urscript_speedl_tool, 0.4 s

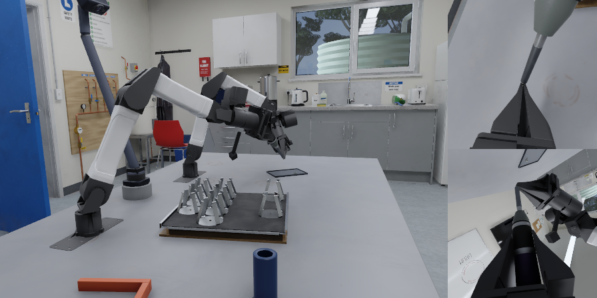R 148 155 1152, 76 22 61, -57 -22 80, 33. L 217 240 1236, 19 77 -61, -90 38 20, 1. Camera 344, 0 16 99, 100 3 0

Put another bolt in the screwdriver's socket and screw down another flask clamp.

speedl(in_tool([-0.005, -0.005, 0.000, -0.05, -0.02, -0.12]), a=5) # right
rq_move(177) # right
speedl(in_tool([0.005, -0.011, 0.000, -0.15, 0.01, 0.05]), a=5) # left
rq_move(255) # left
